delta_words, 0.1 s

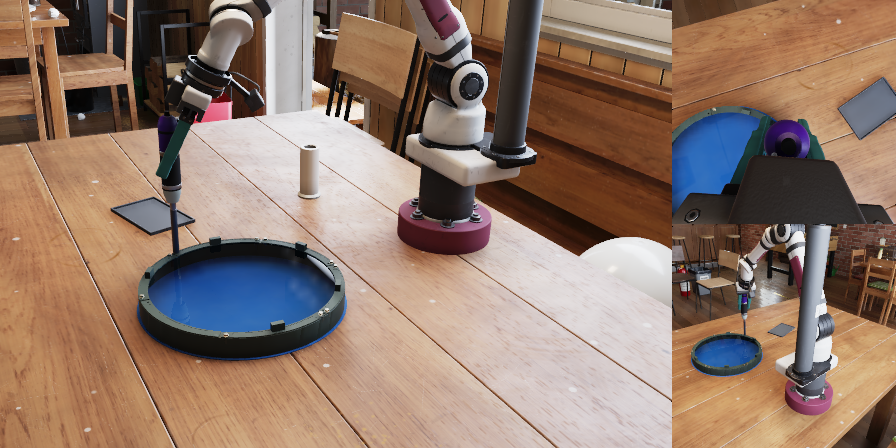R -252 400 1098, -44 90 -3, -8 -1 100, 30. Camera 585, 1 41 91, 100 -3 0

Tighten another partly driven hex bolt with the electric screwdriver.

R left 1 up 20 near 2 cw 1 close 30
